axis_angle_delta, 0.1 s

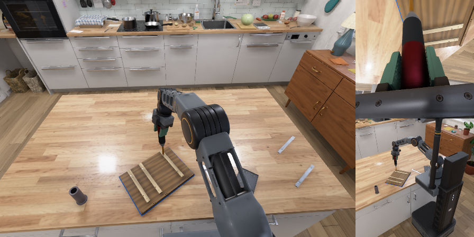R 595 205 221, -15 21 -97, -82 -57 0, 35. Base. Camera 23 161 829, 73 -5 -68, -7 -100 0

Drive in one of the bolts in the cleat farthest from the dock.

position: 0.0 0.0 -0.1; rotation: -0.93 0.35 -0.09 0.1; gripper: 2.5
base: 0.0 0.0 0.0
